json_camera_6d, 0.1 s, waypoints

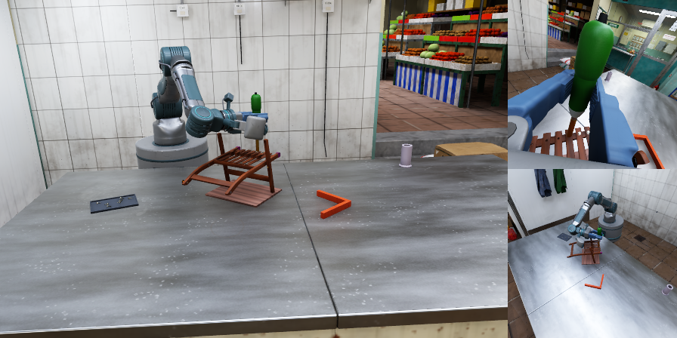R 32 -175 1394, 80 -12 59, 60 24 -76, 25. Base. Camera 534, -3 -95 -32
{"arm": {"position": [0.032, -0.175, 1.394], "rotation": [0.046, -0.963, -0.265, 0.601, 0.239, -0.763], "gripper": 0.025}, "base": [0.000, 0.000, 0.000]}

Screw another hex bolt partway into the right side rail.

{"arm": {"position": [0.032, -0.173, 1.395], "rotation": [0.048, -0.962, -0.268, 0.601, 0.242, -0.762], "gripper": 0.000}, "base": [0.000, 0.000, 0.000]}
